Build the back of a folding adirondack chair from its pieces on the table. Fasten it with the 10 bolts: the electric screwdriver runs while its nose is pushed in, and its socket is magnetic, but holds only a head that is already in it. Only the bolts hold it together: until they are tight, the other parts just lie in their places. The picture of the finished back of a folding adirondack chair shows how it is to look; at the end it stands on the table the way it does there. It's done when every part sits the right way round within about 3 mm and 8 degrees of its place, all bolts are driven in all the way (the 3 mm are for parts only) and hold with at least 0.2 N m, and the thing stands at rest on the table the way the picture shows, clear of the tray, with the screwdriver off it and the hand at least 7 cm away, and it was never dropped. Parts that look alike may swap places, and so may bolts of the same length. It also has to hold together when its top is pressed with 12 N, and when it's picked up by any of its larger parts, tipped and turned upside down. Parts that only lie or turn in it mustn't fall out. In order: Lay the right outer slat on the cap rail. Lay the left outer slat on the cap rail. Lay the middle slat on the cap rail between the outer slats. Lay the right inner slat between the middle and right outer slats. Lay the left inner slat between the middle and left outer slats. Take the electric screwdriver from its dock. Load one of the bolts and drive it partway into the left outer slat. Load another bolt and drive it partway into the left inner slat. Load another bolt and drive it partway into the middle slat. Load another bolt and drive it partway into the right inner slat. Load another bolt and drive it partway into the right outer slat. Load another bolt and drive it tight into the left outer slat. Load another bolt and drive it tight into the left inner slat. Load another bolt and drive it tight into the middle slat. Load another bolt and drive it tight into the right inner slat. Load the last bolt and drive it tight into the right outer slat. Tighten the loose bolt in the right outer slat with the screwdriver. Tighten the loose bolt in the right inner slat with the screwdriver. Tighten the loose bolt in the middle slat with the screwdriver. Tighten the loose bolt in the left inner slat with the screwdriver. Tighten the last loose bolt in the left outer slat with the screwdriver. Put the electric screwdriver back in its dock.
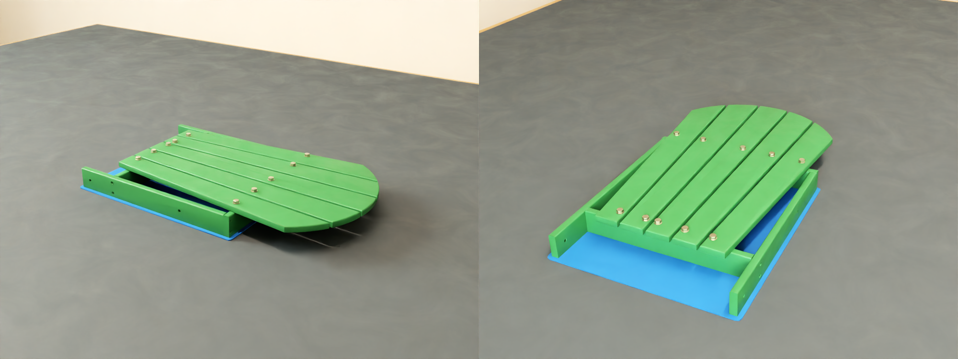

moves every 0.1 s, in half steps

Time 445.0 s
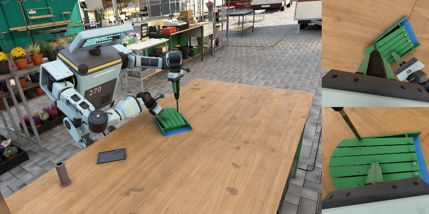C525 R493678581556578526542500409000e405643515 L512642599500600499442499419032e501614671

hold
hold
L503508500
hold
L501506501
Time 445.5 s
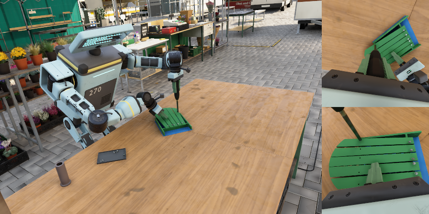C525 R493678581556578526542500409000e405643515 L512642599500600499442499419032e501614671

L501506501
hold
hold
hold
hold
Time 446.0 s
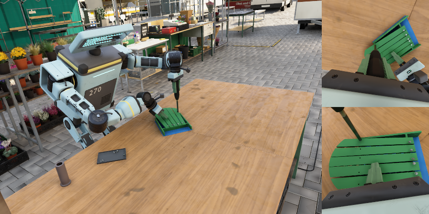C525 R493678581556578526542500409000e405643515 L512643599500600499442499419032e501614671

L503508500
hold
L501506501
hold
hold
